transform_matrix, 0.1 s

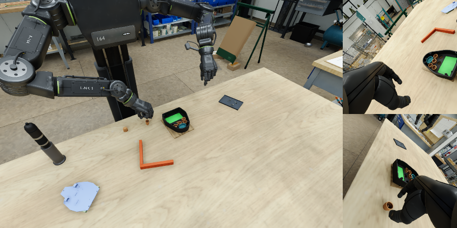R 390 3 53, 0 0 -100, 47 88 0, 19, tips 13 17 105, 13 62 105, 5 36 62, -8 34 56, -18 32 50. L 432 291 182, -1 0 -100, -94 34 1, 18, tips 13 -18 104, 12 -61 105, 5 -37 62, -8 -34 56, -18 -33 50. Base. Camera 943 -160 617, -63 34 -70, 49 87 -1
right matrix: -0.883 0.469 0.002 0.390 0.469 0.883 0.004 0.003 0.000 0.004 -1.000 0.053; gripper: 0.019; thumb: 0.013 0.017 0.105; index: 0.013 0.062 0.105; middle: 0.005 0.036 0.062; ring: -0.008 0.034 0.056; little: -0.018 0.032 0.050
left matrix: -0.338 -0.941 -0.006 0.432 -0.941 0.338 0.004 0.291 -0.001 0.007 -1.000 0.182; gripper: 0.018; thumb: 0.013 -0.018 0.104; index: 0.012 -0.061 0.105; middle: 0.005 -0.037 0.062; ring: -0.008 -0.034 0.056; little: -0.018 -0.033 0.050
base: 0.000 0.000 0.000

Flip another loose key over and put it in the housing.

right matrix: -0.883 0.470 0.004 0.385 0.470 0.883 0.004 0.006 -0.002 0.005 -1.000 0.033
left matrix: -0.339 -0.941 -0.006 0.432 -0.941 0.339 0.004 0.291 -0.001 0.007 -1.000 0.182; thumb: 0.013 -0.018 0.105; middle: 0.005 -0.036 0.062
